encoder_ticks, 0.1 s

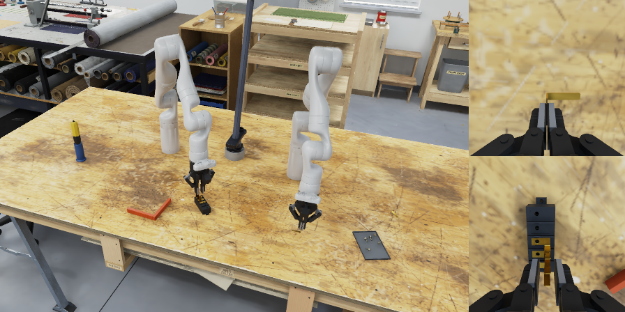R joints 33 39 -11 93 9 48 -3, 440 -10 96, 0 1 -100, 70 -71 0, 15. L joints -17 33 -2 118 -7 22 17, 467 424 57, 13 -2 -99, 7 -100 3, 1. Camera 1671 512 1078, -81 -25 -53, -31 95 3
2421,2496,1921,3107,2152,2599,2016,15,1856,2424,2030,3395,1971,2295,2246,1

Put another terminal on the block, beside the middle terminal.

2372,2465,1879,3119,2135,2589,2091,15,1829,2406,1972,3383,1934,2352,2263,0
